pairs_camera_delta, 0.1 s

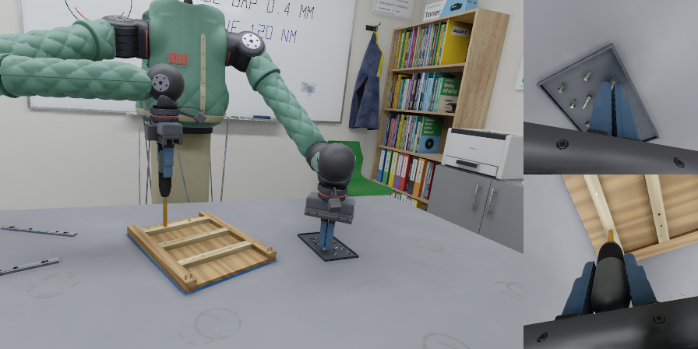R -239 -10 796, -7 97 23, 56 23 -80, 31. L 157 171 794, -6 96 27, -93 -15 33, 2. Camera 362, 7 -97 -23

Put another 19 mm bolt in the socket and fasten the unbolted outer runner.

R: position x=-1 y=+5 z=+2 rotation rx=-0.1 ry=+0.1 rz=-0.1 grip=-30 | L: position x=-3 y=-29 z=-6 rotation rx=+0.5 ry=+9.0 rz=-0.9 grip=-2
